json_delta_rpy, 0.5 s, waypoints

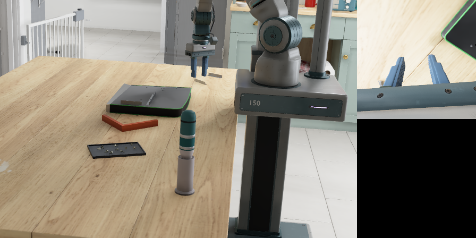R -263 -274 76, 0 0 -100, 66 -75 0, 40. Base. Camera 2003 -144 581, -95 -8 -29, -10 99 4

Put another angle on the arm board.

{"arm": {"position": {"x": 0.2, "y": -0.3, "z": 0.1}}, "base": {"forward": -117.4, "left": -0.1, "turn_left": 0.1}}
